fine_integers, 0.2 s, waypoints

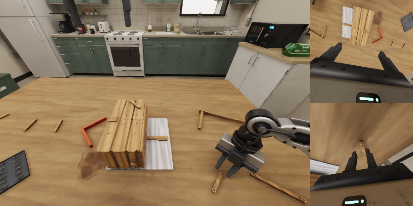R 292 -236 55, -19 17 -97, -68 -74 0, 27. L 449 133 469, 0 0 -100, -1 100 0, 110. Base. Camera 126 2 481, 78 2 -62, 2 -100 0
29154,-23614,5521,-28195,10958,3692,2700,44933,13278,46935,81,-31406,47,11000,0,0,0

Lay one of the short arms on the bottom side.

29053,-24021,3748,-28197,10957,3707,2574,44937,13274,46933,80,-31404,45,11000,-10,3,0
